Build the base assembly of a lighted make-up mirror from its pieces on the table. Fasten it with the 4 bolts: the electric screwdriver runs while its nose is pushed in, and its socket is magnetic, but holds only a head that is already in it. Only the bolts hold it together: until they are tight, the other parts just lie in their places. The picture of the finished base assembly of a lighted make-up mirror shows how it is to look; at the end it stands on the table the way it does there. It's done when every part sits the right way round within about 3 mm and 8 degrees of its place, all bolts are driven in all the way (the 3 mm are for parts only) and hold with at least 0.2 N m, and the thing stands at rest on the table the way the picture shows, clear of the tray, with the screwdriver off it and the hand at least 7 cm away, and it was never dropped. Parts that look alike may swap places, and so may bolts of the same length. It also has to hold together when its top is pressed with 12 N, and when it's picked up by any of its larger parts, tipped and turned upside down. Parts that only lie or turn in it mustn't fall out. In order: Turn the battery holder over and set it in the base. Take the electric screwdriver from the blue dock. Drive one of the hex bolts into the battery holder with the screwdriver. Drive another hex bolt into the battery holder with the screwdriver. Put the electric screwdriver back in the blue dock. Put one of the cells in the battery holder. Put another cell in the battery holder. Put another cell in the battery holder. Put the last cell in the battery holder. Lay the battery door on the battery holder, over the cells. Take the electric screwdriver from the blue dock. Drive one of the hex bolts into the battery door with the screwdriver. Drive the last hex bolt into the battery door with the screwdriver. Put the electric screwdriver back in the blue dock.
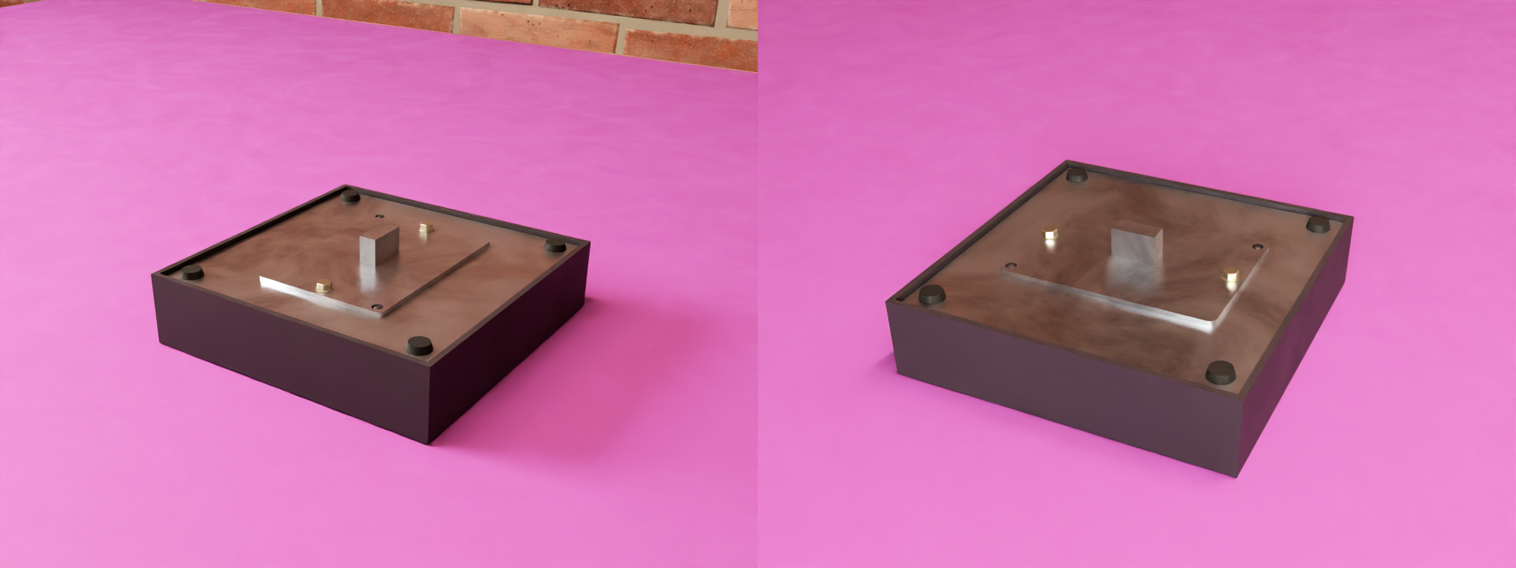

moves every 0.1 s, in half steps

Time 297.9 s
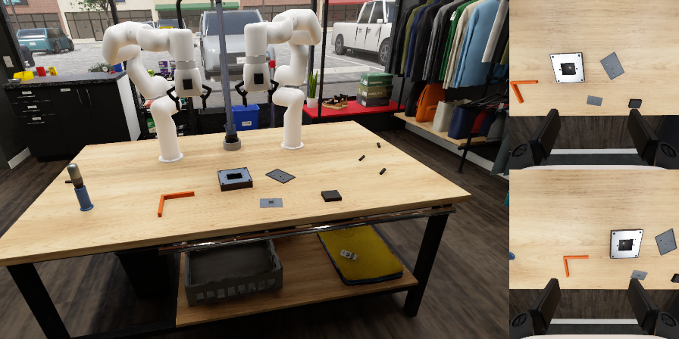C527 R436578536500600500598500517089e355523605 L501576539501600500599499517089e553517632

hold
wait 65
L502500498500496500500
L506500497500490500500
L511502493500482500500
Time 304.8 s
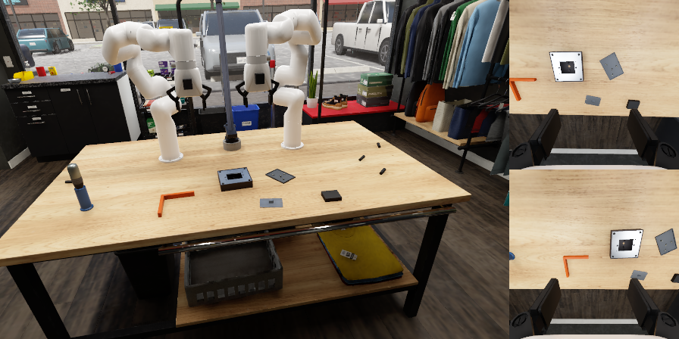C527 R436578536500600500598500517089e355523605 L502576538501600500598499520089e553517632

L515506490500472500500
L522508486500466500500
L524506484500464500500
L522504484500462500500
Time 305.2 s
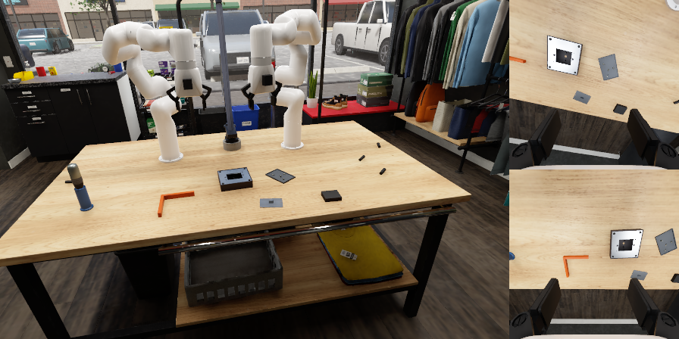C527 R436578536500600500598500517089e355523605 L507577535501600500589499546089e553517632

L520506486500462500500
L522508484500462500500
L522510484500462500500
L522512484500464500500
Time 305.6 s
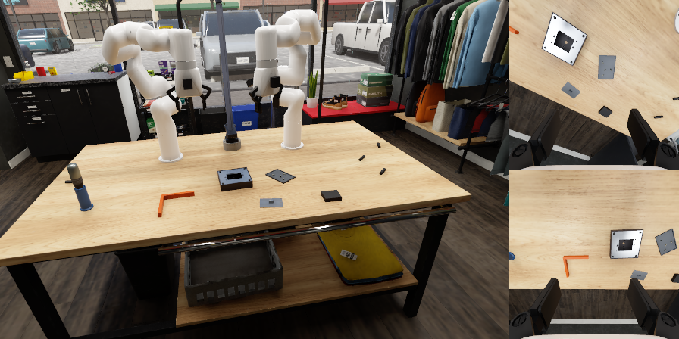C527 R436578536500600500598500517089e355523605 L511579532501600500571499570089e552517631

L522512484500464500500
L524514484500462500500
L522512484498462500500
L522510484500462500500
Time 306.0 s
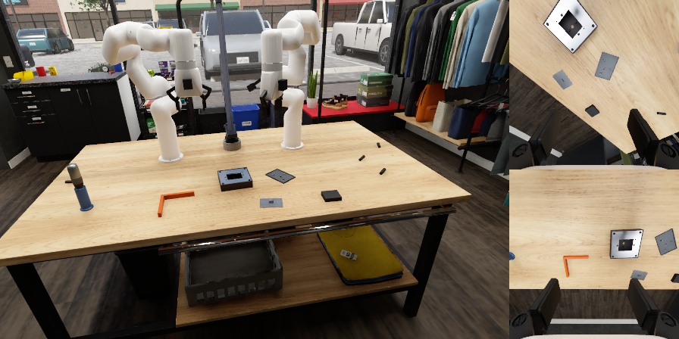C527 R436578536500600500598500517089e355523605 L516582529501600500549500587089e551516630

L524512486500462500500
L524514484500462500500
L522518484500464500500
L522520484500464500500
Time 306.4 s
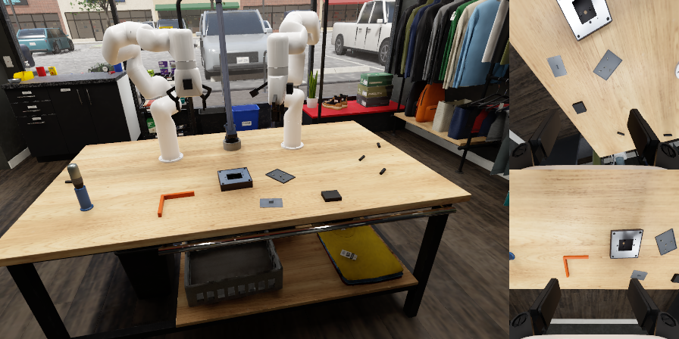C527 R436578536500600500598500517089e355523605 L521585526501600501522499598089e550516628

L524518484498462500500
L528522483500462500500
L526522483500462500500
L526522483500462500500
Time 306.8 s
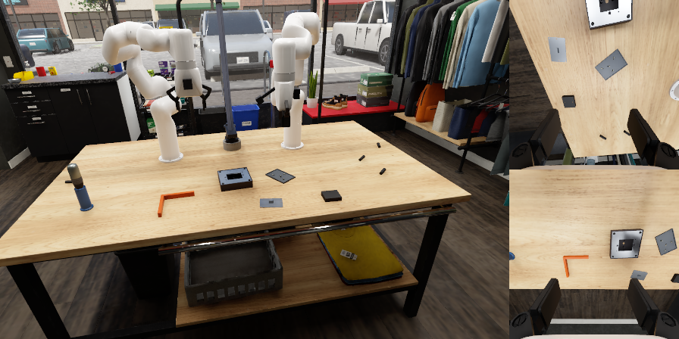C527 R436578536500600500598500517089e355523605 L527590522501600500492500600089e549516626

L524522484500462500500
L524524484500464500496
L524522483498464500500
L526522485498462500494
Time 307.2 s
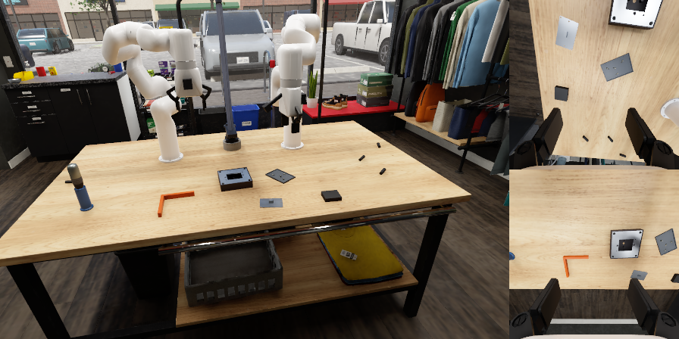C527 R436578536500600500598500517089e355523605 L532595518501600500465500594083e549517623

L528526485500462500500
L530528483500462500500
L528528481500464500500
L528530481500462500500
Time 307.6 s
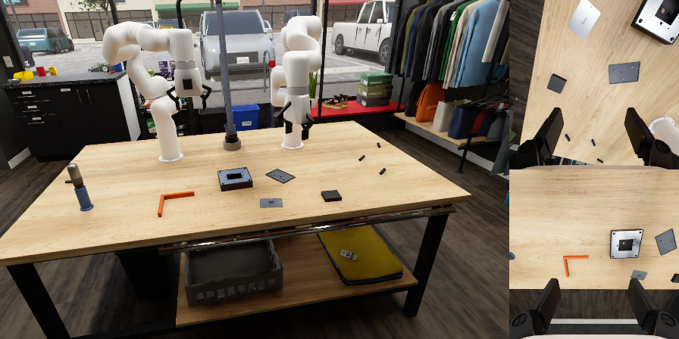C527 R436578536500600500598500517089e355523605 L539601515500600501439499579083e548517619

L528530481498462500500
L526530481500464500503
L528534479500464500503
L531534477500462500503
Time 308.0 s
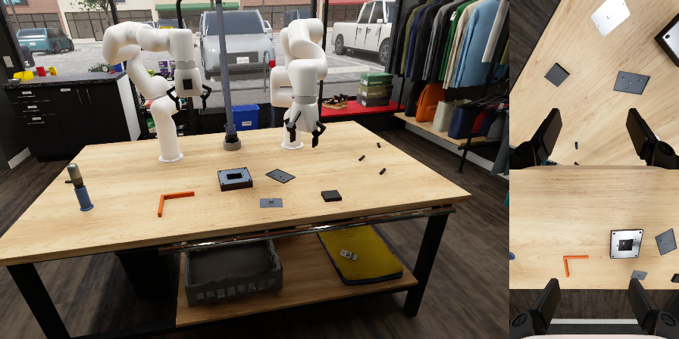C527 R436578536500600500598500517089e355523605 L545608510500600501419500559086e547518614

L531534477498462500495
L533536477498462500500
L537542476500462500500
L539550472500462500500
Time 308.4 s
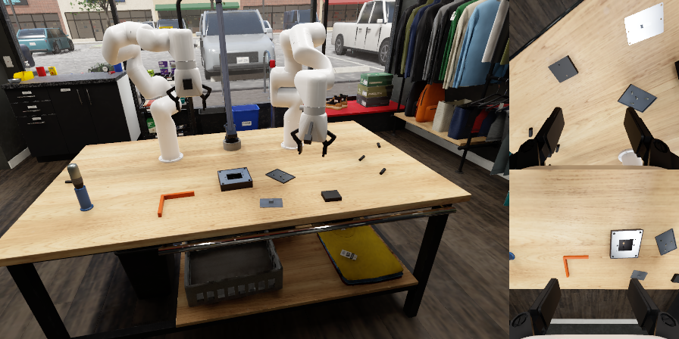C527 R436578536500600500598500517089e355523605 L552617505500600502406500533081e546520606

L537550474498466500500
L543558471498464500500
L550568467500462500500
L548576467500464500500
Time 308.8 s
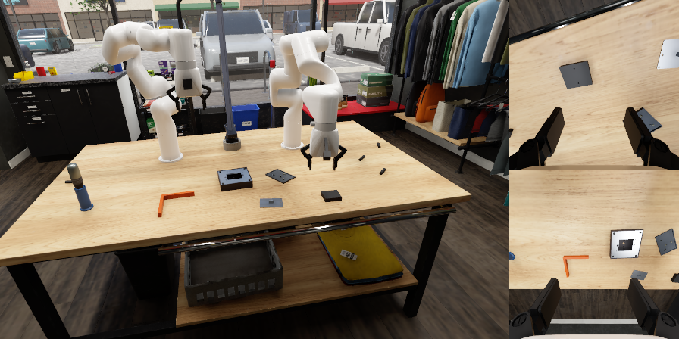C527 R436578536500600500598500517089e355523605 L562630498500600502400500506081e545524595

L543580473498470500500e490536441
L532568479498478500500
L521550488500486500500
L511528493498492500500
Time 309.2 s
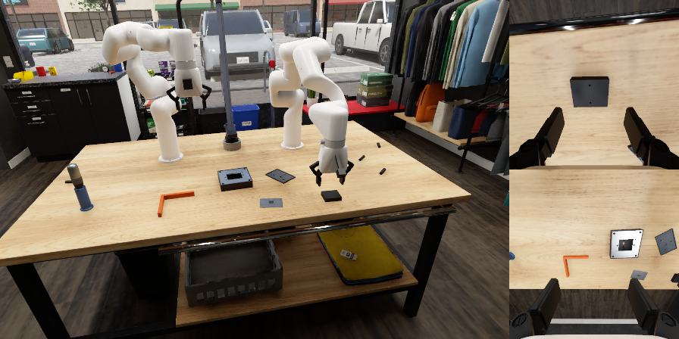C527 R436578536500600500598500517089e355523605 L568643494499600501400500490082e544531584

L502514498
hold
hold
hold
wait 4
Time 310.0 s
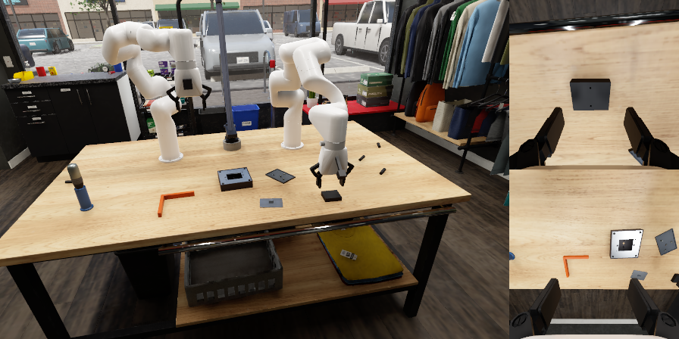C527 R436578536500600500598500517089e355523605 L568644494500600501401500490082e544532584

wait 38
L502508500
L504526498
L506538499500500500503
L506536497
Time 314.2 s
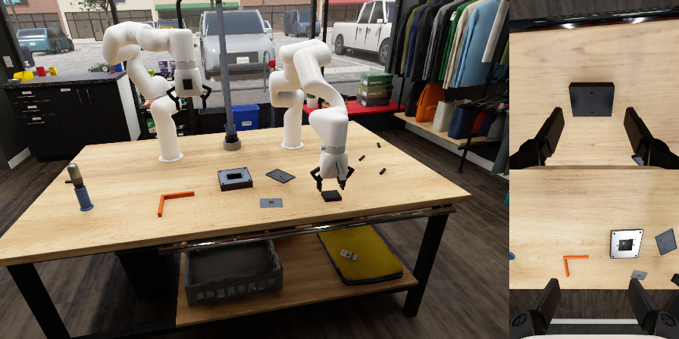C527 R436578536500600500598500517089e355523605 L569649494500600501401500490082e544534581

L507532495500500500493
L502530496
L500520496
hold
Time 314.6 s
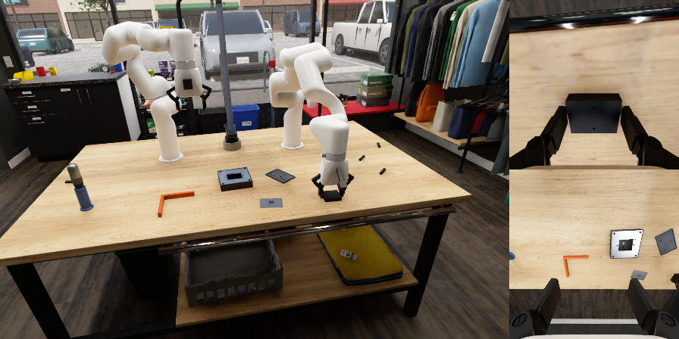C527 R436578536500600500598500517089e355523605 L570655493500600501401500490074e545537578

hold
L500500500
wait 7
L500500500500500500460
L500500500500500500460
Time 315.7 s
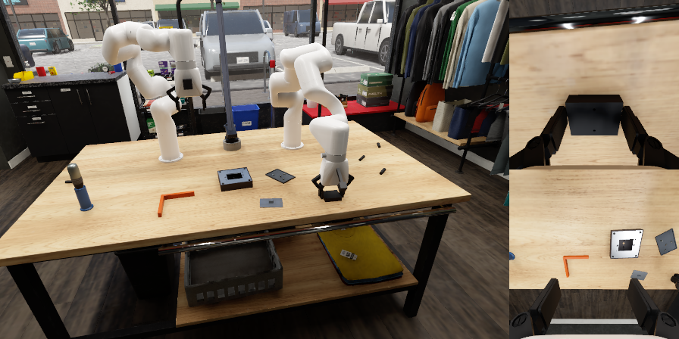C527 R436578536500600500598500517089e355523605 L570655493500600501401500490074e545537577

L500500500500500500460
L500500500500500500460
L500500500500500500490
L500500500500500500490
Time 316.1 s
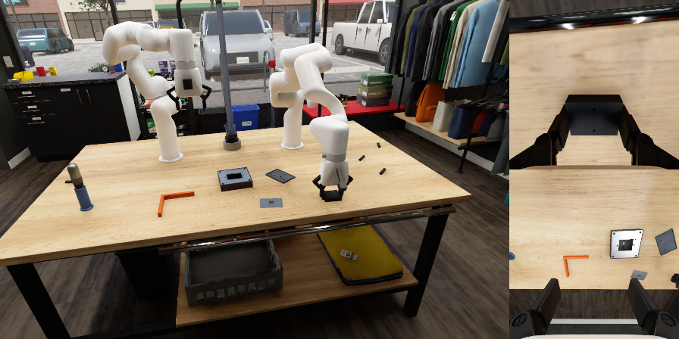C527 R436578536500600500598500517089e355523605 L570655493500600501401500490064e545537578

L500500500500500500490
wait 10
L500498500
L500488498
L500476496
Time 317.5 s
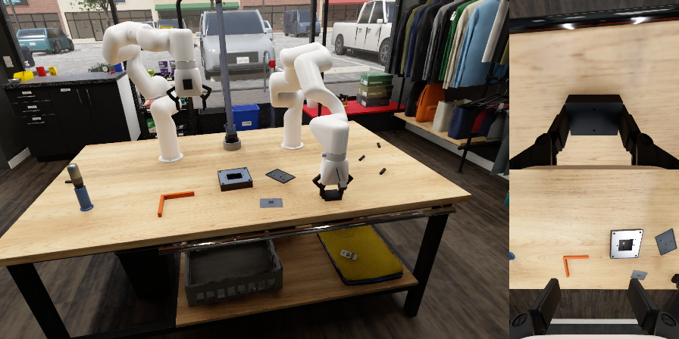C527 R436578536500600500598500517089e355523605 L570654493500600501401500490064e545537578

L500464496
L502462502
L502464500
L500478502
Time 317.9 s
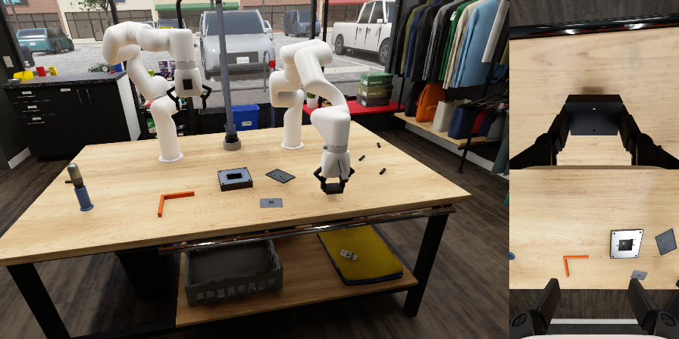C527 R436578536500600500598500517089e355523605 L570646493500600501401500490064e545534581

L496490500
hold
hold
hold
L500500500
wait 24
L500496500498500500500
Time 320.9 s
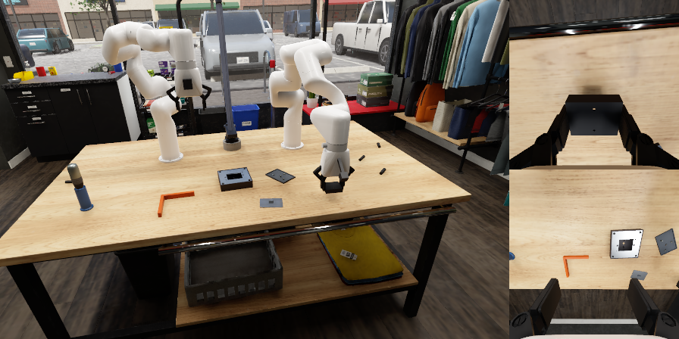C527 R436578536500600500598500517089e355523605 L570645493500600501401500490064e545533582

R502502498506506499500 L498484496494506499500
R506504499510510499500 L495466491488512499500
R508506499516516498500 L487446489482518500500
R510506497522522498500 L479436488476522499500
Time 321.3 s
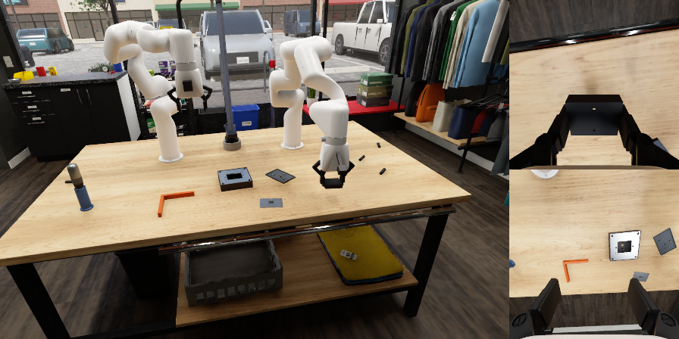C527 R437578536501600507599498510089e359521604 L569638491500600492400499498064e545529587

R511508495526526499500 L470434483474524501500
R512506497526526497500 L458436479474526503500
R511506495527526495500 L450440476472526503500
R511508495528526497500 L447444474471528505500
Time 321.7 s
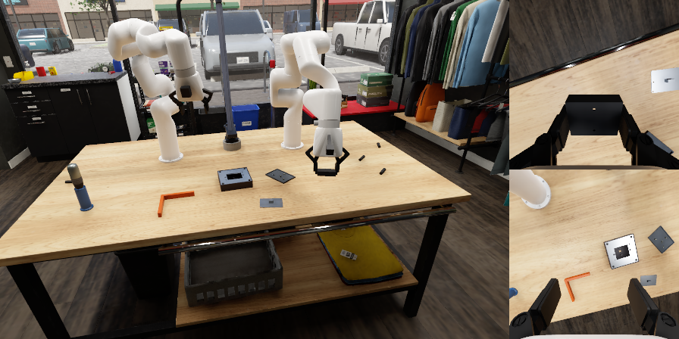C527 R439580535506596526599496490089e367519600 L560624487495596472402500518064e546523598

R513508495526524497500 L440454477473528507500
R513506495527524495500 L433456483473526509500
R513506495527526495500 L426460494473526511500
R514508498527526493487 L427464504473526511500
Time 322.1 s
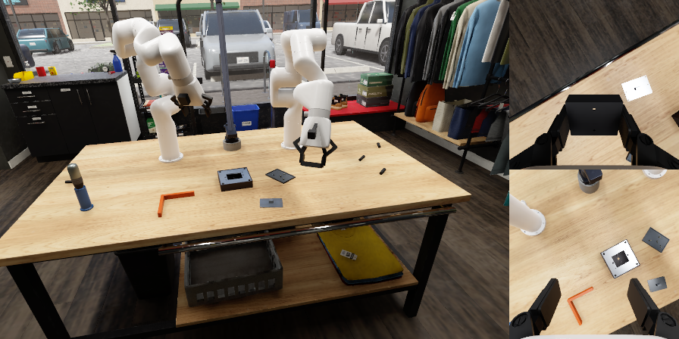C527 R442582534515589543596498471089e376517596 L545614483481588456407499538064e547521604

R515508496523526488500 L428466512475526511500
R513510495524526486476 L424464516476526514500
R513512495524526486500 L427466522476528516500
R513512495522526484481 L430470529476528516500
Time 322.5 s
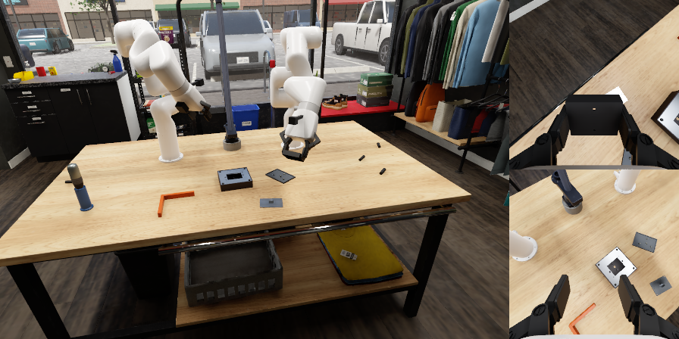C527 R445584533531578554588498452064e380517593 L530607487463576446417500556064e546518611

R511510495522526482500 L428470534478528518500
R511510495522526484483 L429472539480526520500
R512512497522526484500 L433474543480526520500
R512512497522528482483 L433474547479528522500
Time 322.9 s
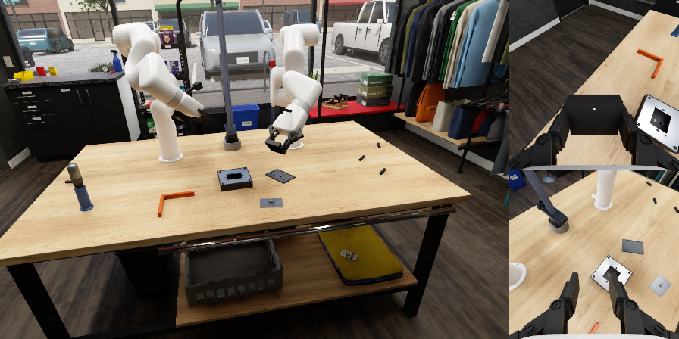C527 R448586532551564558576497436041e381517592 L514601495443560444430500571064e546517619

R513510495520528482500 L434478551481528522500
R513506493518526482500 L442484554483528522500
R513508493516526480500 L442480556485528525500
R513508493515526477500 L443478558487528525500
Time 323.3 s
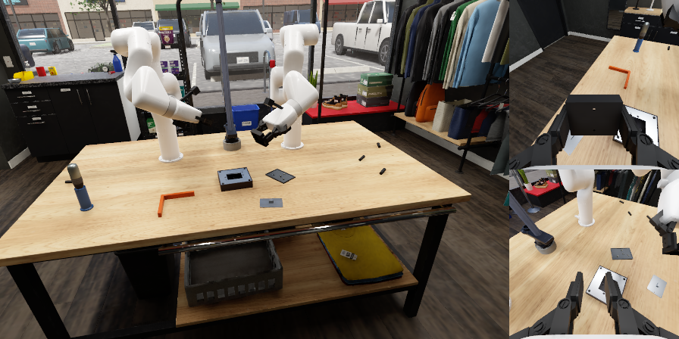C527 R451588531570548553562498421031e381517592 L501596507424541450446500584064e547516625

R513506493513526475500 L439480560487530527500
R513506491511526475500 L437488560487530527500
R513506493511526475500 L440492556489528527500
R515506496511528475500 L440492554491528527500
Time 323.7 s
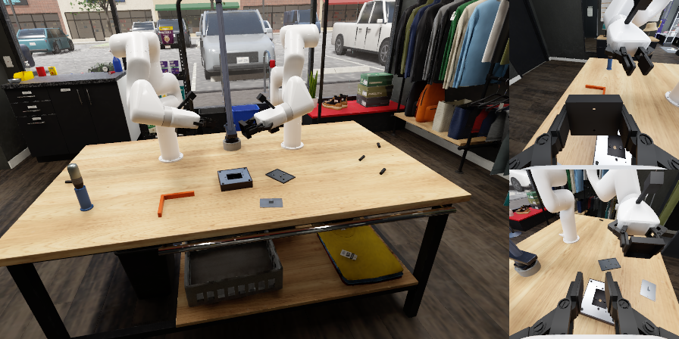C527 R454589530586529542545496411031e379517592 L487593519409521465464500593064e547516625

R513504493511528475500 L438492548493526527500
R513504493511526475500 L439494544495526524500
R513504493511524477500 L454494533496520518500
R511504495508522481500 L474494521499512512500
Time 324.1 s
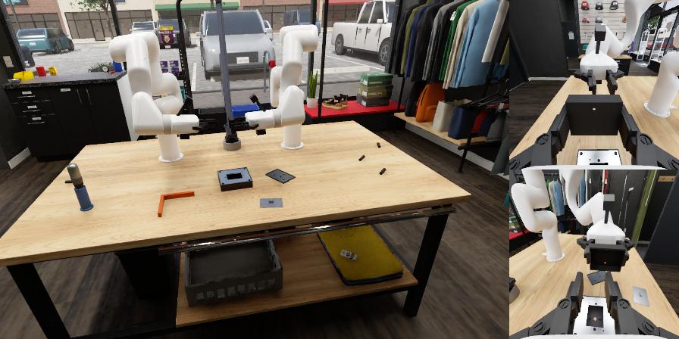C527 R457590528596509526526498404031e378517593 L475590528402503481481500598064e546517618

R508504497506516485500 L489500511499506506500
R504502496505512489500
R502502498
L500500498
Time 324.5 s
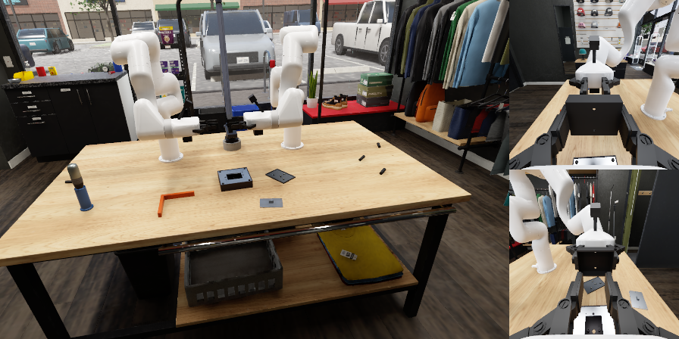C527 R458591528598500517517500402031e379517592 L473590530401500484484500599064e546517617

hold
L500500500
hold
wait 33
R508498501
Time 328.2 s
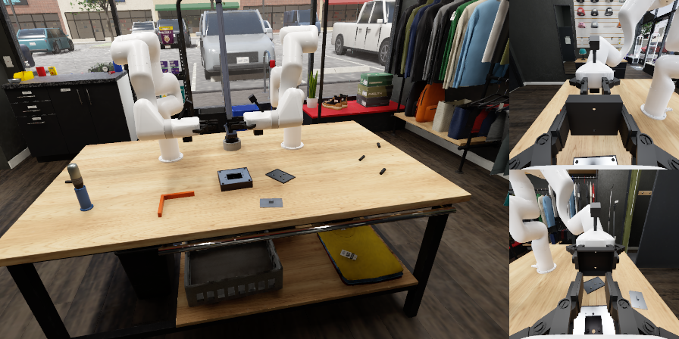C527 R458591527598500517517500402031e379517592 L473590530401501484484500599064e546517617

R522496502
R534496504
R538496504
R536498504
